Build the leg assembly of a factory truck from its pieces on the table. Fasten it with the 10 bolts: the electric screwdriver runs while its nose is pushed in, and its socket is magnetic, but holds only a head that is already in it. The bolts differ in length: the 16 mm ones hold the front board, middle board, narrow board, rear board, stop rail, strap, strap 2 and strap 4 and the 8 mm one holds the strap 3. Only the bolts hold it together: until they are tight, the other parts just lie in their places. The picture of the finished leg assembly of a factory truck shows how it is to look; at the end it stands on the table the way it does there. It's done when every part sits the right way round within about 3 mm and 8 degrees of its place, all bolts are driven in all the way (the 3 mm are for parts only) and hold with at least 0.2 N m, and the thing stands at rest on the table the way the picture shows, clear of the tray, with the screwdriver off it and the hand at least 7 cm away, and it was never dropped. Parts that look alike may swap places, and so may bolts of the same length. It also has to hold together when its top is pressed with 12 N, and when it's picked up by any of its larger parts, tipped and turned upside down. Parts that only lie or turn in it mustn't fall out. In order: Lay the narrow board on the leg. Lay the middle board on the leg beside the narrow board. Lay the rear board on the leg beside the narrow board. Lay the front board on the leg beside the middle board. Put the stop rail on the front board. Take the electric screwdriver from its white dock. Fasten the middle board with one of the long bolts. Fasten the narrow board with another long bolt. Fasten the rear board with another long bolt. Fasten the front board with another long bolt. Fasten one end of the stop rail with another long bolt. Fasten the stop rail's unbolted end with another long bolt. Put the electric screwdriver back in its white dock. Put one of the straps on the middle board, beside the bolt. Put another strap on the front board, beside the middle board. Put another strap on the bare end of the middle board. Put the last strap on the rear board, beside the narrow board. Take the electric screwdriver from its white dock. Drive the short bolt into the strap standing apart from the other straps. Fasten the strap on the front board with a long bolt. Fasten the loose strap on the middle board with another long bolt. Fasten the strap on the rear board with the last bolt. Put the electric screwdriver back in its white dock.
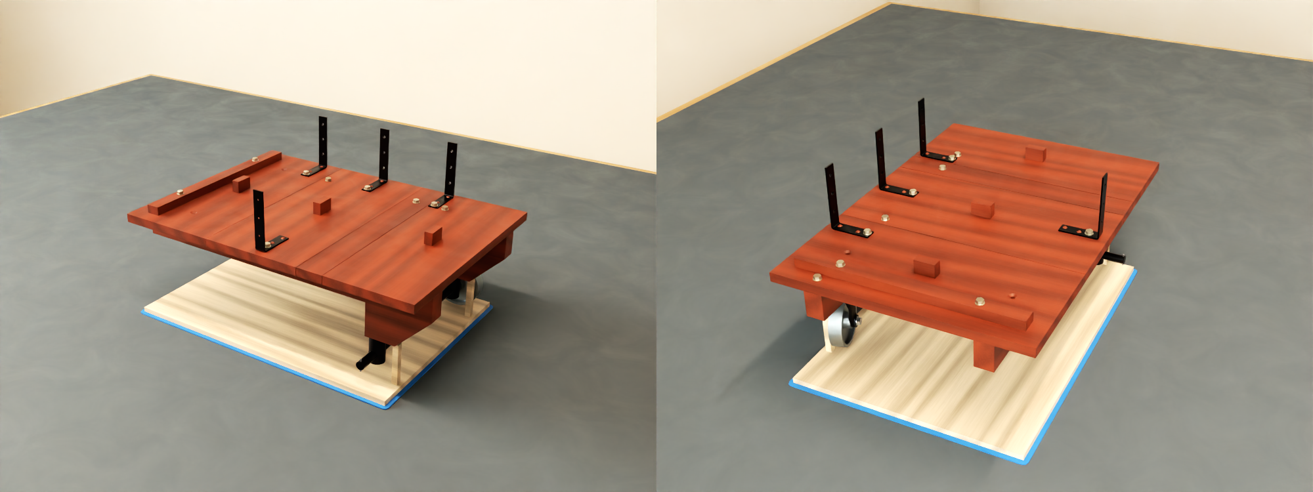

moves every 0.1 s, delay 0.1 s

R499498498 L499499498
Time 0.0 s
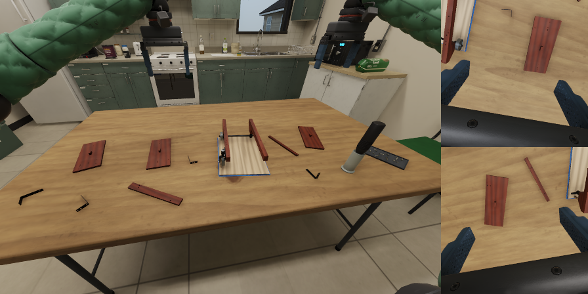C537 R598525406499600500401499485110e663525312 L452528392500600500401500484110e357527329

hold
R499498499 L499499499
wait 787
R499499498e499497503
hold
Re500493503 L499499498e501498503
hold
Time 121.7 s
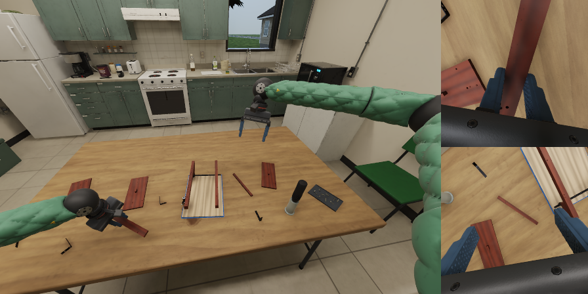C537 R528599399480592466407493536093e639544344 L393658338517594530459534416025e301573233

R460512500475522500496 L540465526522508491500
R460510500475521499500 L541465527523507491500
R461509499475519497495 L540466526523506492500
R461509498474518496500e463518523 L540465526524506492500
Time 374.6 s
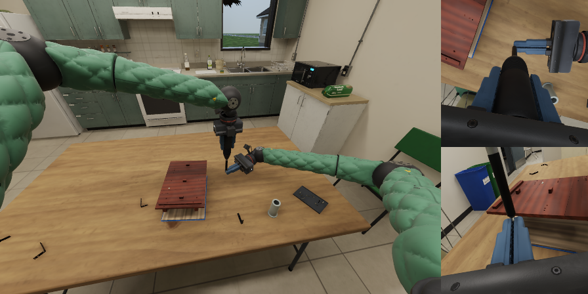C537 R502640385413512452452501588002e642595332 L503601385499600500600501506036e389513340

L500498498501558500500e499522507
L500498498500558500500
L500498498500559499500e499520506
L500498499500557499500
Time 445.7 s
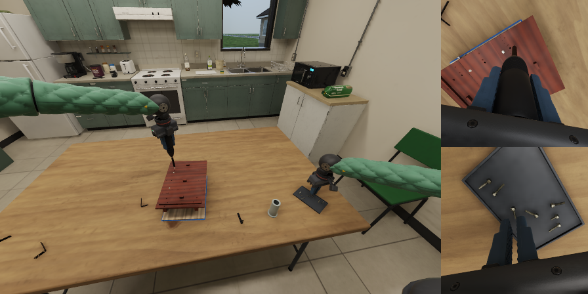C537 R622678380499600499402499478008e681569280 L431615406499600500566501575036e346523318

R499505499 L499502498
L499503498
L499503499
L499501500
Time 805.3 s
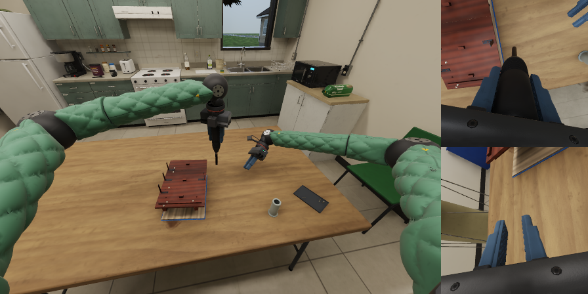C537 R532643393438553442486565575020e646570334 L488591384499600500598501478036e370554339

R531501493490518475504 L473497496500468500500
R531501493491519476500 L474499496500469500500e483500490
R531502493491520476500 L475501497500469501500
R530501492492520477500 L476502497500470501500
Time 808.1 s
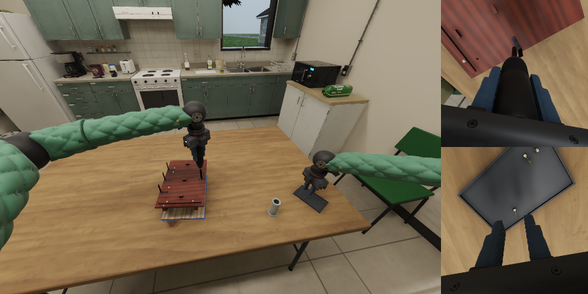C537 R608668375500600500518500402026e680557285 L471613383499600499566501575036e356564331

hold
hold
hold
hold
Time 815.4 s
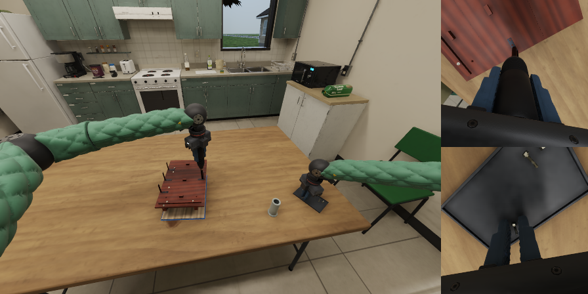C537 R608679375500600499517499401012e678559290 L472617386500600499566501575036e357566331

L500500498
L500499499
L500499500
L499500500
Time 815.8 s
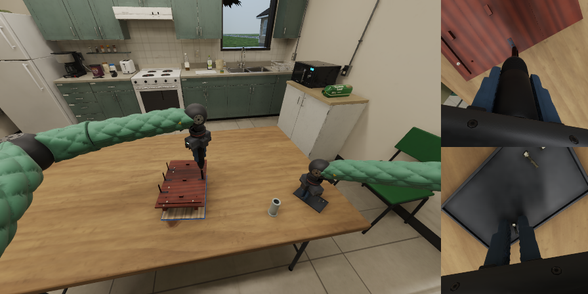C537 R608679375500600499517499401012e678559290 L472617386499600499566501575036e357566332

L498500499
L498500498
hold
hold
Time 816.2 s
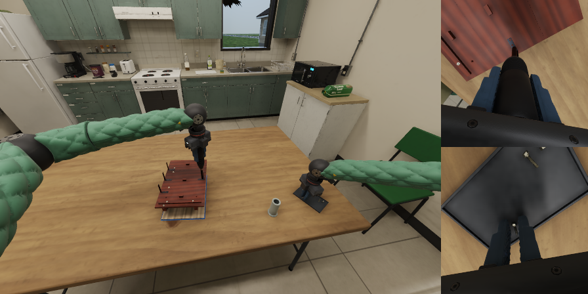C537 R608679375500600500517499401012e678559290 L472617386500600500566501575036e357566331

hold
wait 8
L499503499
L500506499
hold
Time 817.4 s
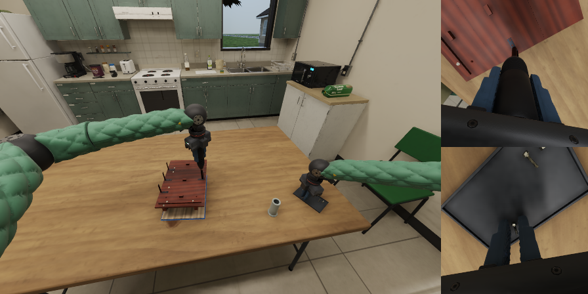C537 R608679375500600500517500401012e678559290 L472618386499600499566501575036e357567332

L499504498
R499499499500500500495
hold
hold
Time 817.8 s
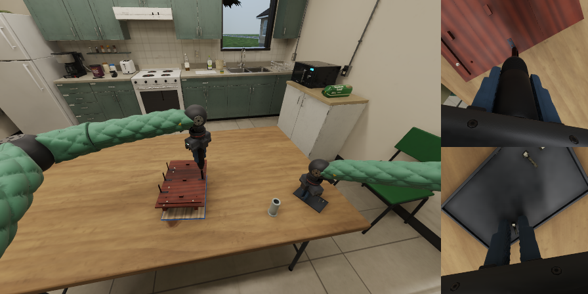C537 R608679375500600499517499401006e678559291 L472618386499600500566501575036e357567332

R499498499500500500497
hold
R500498499
hold
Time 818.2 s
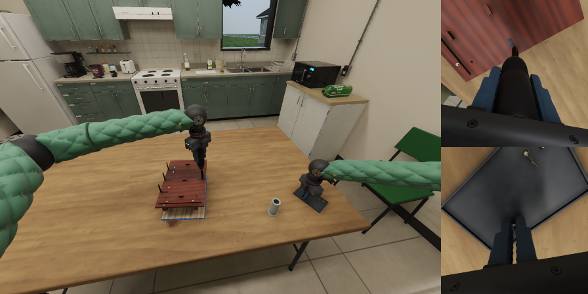C537 R608679375500600499517499401006e678559290 L472618386499600500566501575036e357567332

hold
hold
hold
R499498499 L499503499
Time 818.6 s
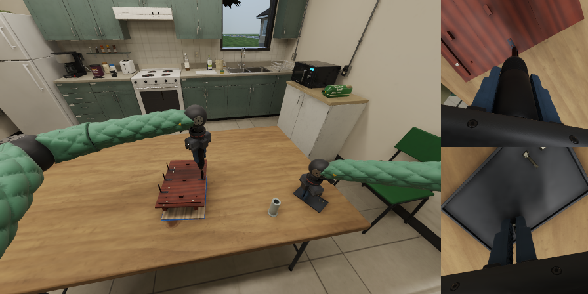C537 R608679375500600499517499401006e678559290 L472618386499600500566501575036e357567332

hold
hold
hold
L499503498
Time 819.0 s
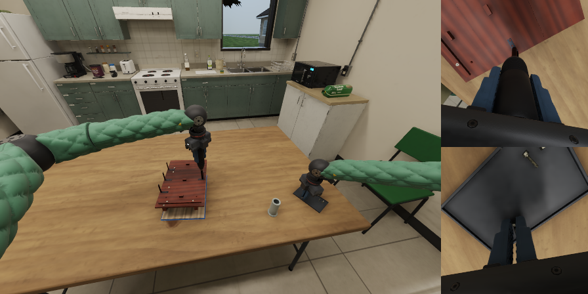C537 R608679375500600499517499401006e678559290 L472618386499600499566501575036e357567332

hold
hold
L500503499
hold
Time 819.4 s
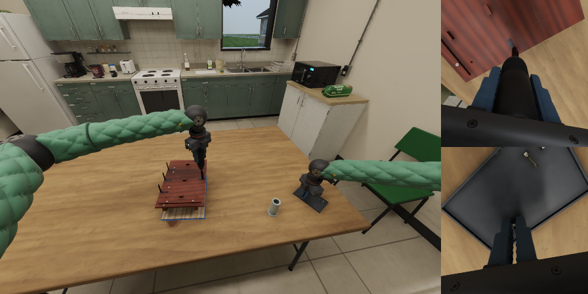C537 R608679375500600499517499401006e678559290 L472618386499600499566501575036e357567332

hold
L499503499
hold
hold
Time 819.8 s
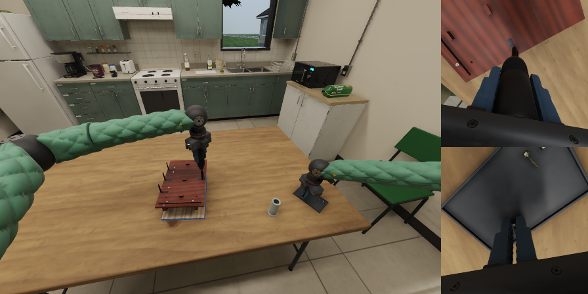C537 R608679375500600499517499401006e678559290 L472618386499600499566501575036e358567332

L499503498
hold
hold
hold
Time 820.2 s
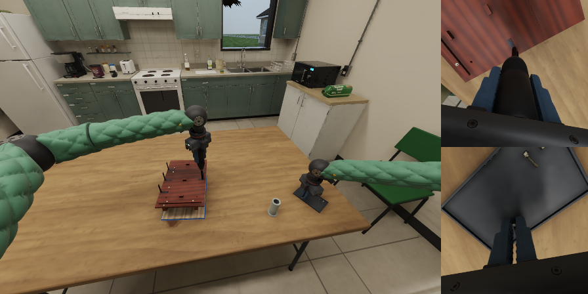C537 R608679375500600499517499401006e678559290 L472618386499600500566501575036e357567332

L499504499
hold
hold
hold
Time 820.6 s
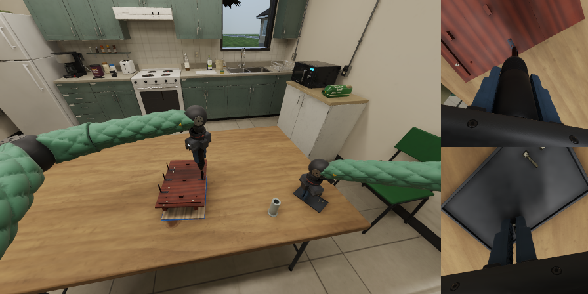C537 R608679375500600499517499401006e678559290 L472618386499600499566501575036e357567332

hold
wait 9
R500497499 L499502498
R501494499 L498496499
R503493499 L496489499
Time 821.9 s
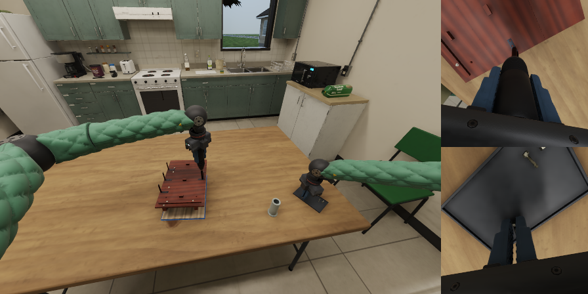C537 R608678375500600499517499401006e678559290 L472618386499600499566501575036e357567332

R507495500 L494483498
R509498500 L493477498
R507501500 L494474498
R502502499 L495476497
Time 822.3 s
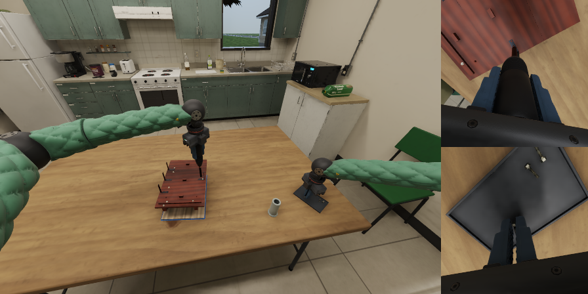C537 R612678375500600499517499401006e679559287 L470610386499600500566501575036e356563330

R499501499 L495476498
R499500499501500500506 L499474499
L511470498
R499498499 L524469496
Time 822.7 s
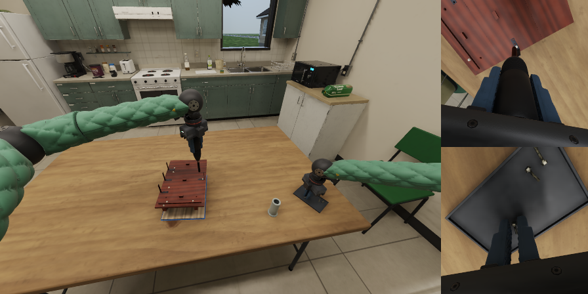C537 R612679375500600500517500401012e679559287 L471601385499600499566501575036e357559331

R496498499 L533470495
R493499498 L534475495
R491499497 L526482496
R492499498 L514488497
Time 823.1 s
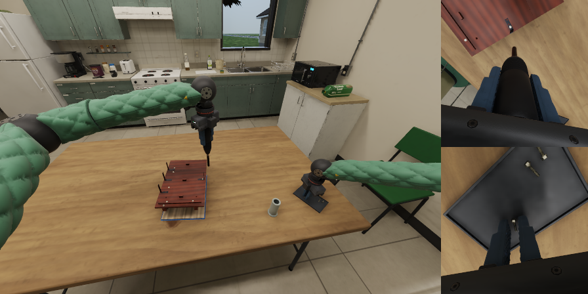C537 R609679375500600500517500401012e678559288 L483591384499600499566501575036e366553338

R495498498 L505493498
hold
hold
hold
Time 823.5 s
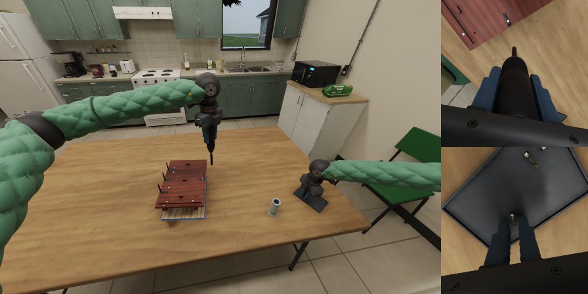C537 R608679374500600500517500401012e678559289 L485590384499600500566501575036e368553338

hold
hold
hold
hold
L499497498
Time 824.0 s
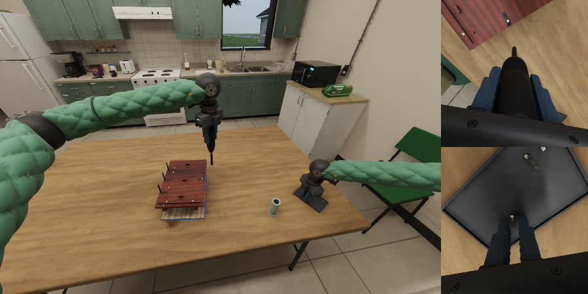C537 R608679374500600500517500401012e678559289 L485590384499600499566501575036e368553338

hold
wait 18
R499498499500500500488
hold
hold
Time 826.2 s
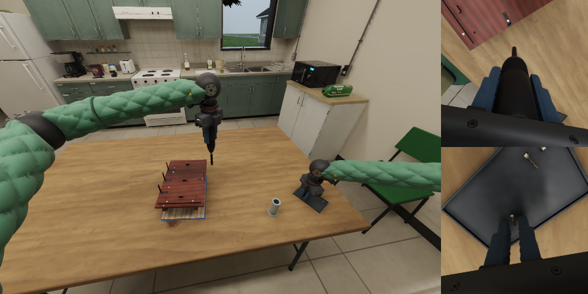C537 R608679375500600500517500401002e678559289 L485590384499600499566501575036e368553338

hold
hold
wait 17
R500496499 L502497499
R500490499 L508497499
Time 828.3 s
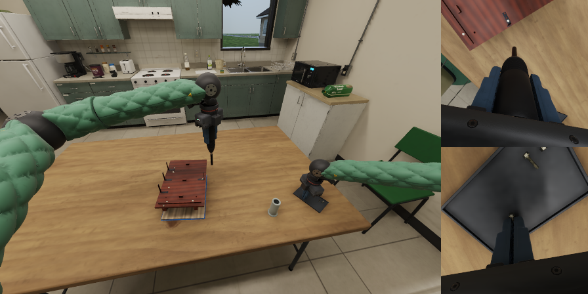C537 R609679375500600500517500401002e678559289 L485590384499600499566501575036e368553339

R499485499499498500500 L517497500
R498481499498494501500 L527497502
R496478499497489503500 L534499503
R491477499496482506500e498494506 L534506502
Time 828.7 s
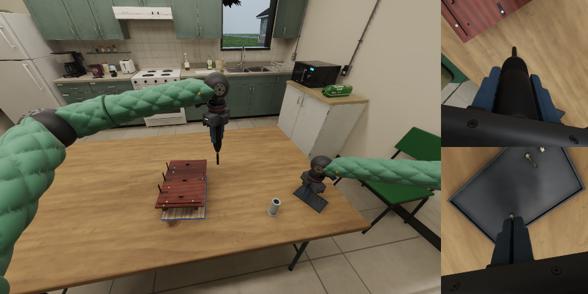C537 R608672375498600498525498403002e679558286 L496590385499600499566501575036e378552343

R485476499495476508500 L526511501
R478476500495473510500 L513512500
R473478500495471511500 L502509500
R470481500496471512500 L498503499
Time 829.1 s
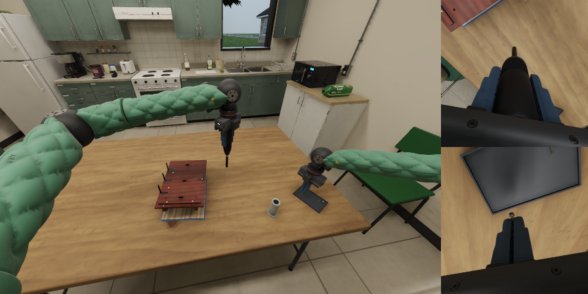C537 R599663375487598488560498420002e677557289 L503596385499600499566501575036e383555346

R470484501497471513500e488497526 L499499498
R469486501498471514500
R470488501499472515500
R470489500499472516500
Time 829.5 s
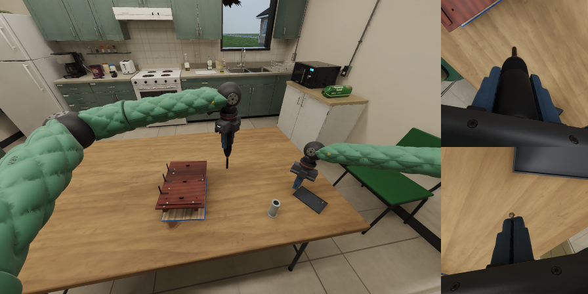C537 R588660375476594477586510451002e674558297 L503598385499600500566501575036e384556346

R468488501500472517500e485501528
R466489502501473517500
R467491502502474518500
R467492501503474519500
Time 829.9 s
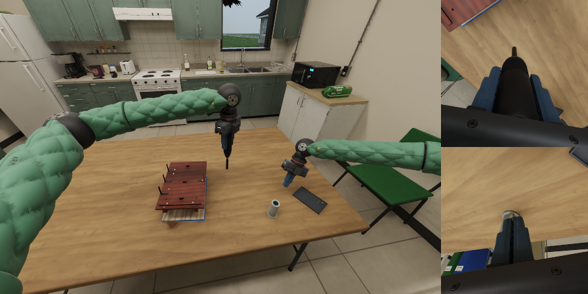C537 R574657376464587466593533488002e670559306 L503599385499600499566501575036e383557345

R468491501504475520500
R467491502505476521500e483508526
R467491501505477521500
R467491502506477522500
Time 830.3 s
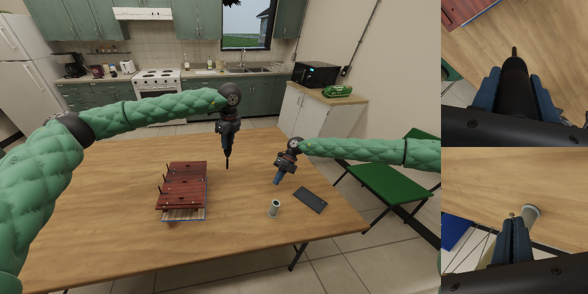C537 R561652378454578457578558521002e664560314 L503597385499600499566501575036e384556345

R466491502507477523500
R467493501507479523500
R468493501508480523500
R468492501508481524500e481518522
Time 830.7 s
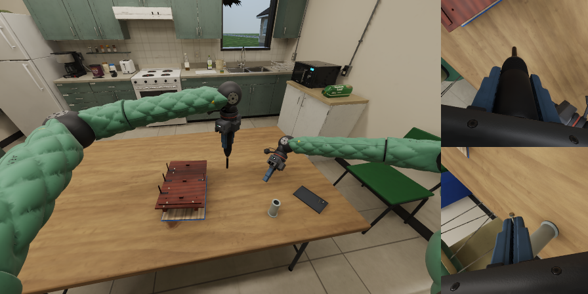C537 R548650379445566448544575549002e659567321 L503597385499600499566501575036e384556345

R467491502509482525500 Le505502502
R467491502509483525500
R468491502510484526500e478521520
R467492502510485527500
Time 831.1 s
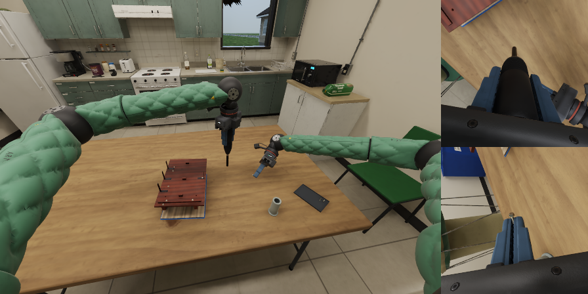C537 R535644380438552441502576565002e652571328 L503594385499600499566501575036e384553345

R468493502511486527500
R468494502511487527500
R467492502512488528500
R468492503512490528500
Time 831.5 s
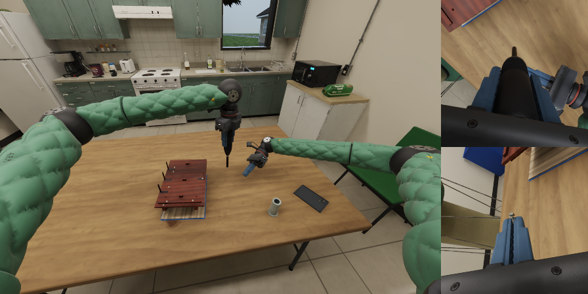C537 R522642382433537436462557573002e645582333 L504595385499600499566501575036e384553345

R468492502512491528500e473529514
R469493503512492528500
R470493502512493527500
R474495502510495523500
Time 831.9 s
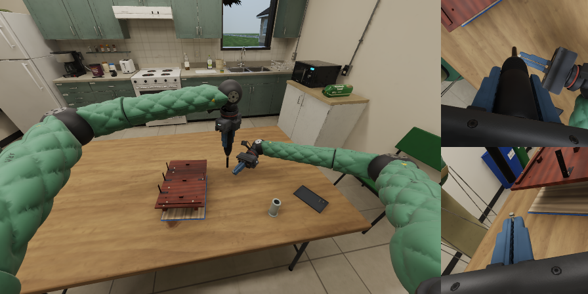C537 R509641384430521432436523573002e636594337 L504596385499600499566501575036e384554345

R479495502508497518500
R486496501506498513500
R491497499504499508500
hold
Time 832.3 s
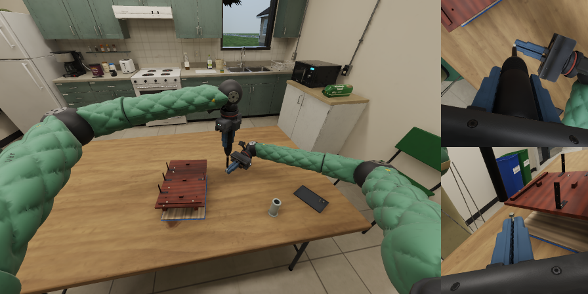C537 R503640385429513431431502572002e631600338 L504596385499600499566501575036e384553345

hold
R499498498500500500500
hold
R499499499
hold
